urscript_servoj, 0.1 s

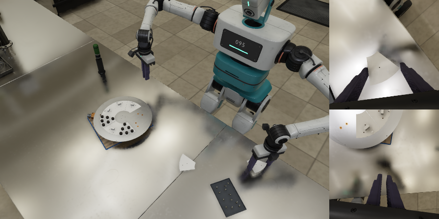R joints 117 74 -121 111 -85 82 48, 401 -380 129, 0 0 -100, -23 -97 0, 13. L joints 65 72 -82 112 -103 79 -82, 384 359 15, -1 1 -100, -84 54 2, 88. Torso joints 322. Base. Camera 1085 381 1025, -49 -44 -76, -68 73 1
servoj([2.0417, 1.2967, -2.1142, 1.9435, -1.4862, 1.4393, 0.8373]) # right
rq_move(229) # right
servoj([1.1267, 1.2643, -1.4317, 1.9559, -1.8034, 1.3789, -1.4354]) # left
rq_move(79) # left
set_torso([0.322])
set_base([0.000, 0.000, 0.0000])

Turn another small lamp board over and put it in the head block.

servoj([2.0414, 1.2959, -2.1142, 1.9424, -1.4852, 1.4397, 0.8366]) # right
rq_move(102) # left
set_base([0.000, 0.000, 0.0002])
